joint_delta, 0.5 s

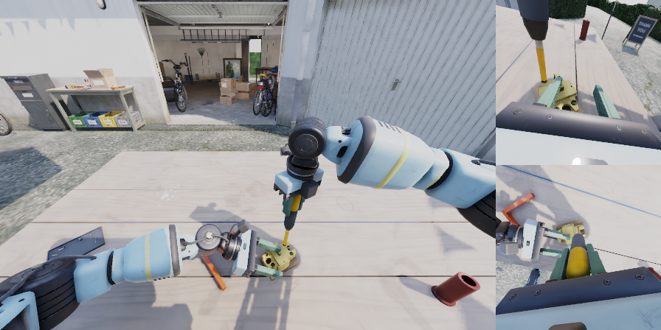R joints 120 30 -84 97 93 -97 39, 513 -122 216, 0 0 -100, 48 -88 0, 31. L joints 83 27 -84 92 -53 31 -76, 446 -84 69, -11 -94 -32, -99 12 -2, 60. Torso joints 401. Base. Camera 204 0 564, 83 0 -56, 0 -100 0

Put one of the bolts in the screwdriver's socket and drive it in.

R496499499495496503496470 L502499493495499503508500 B500500500
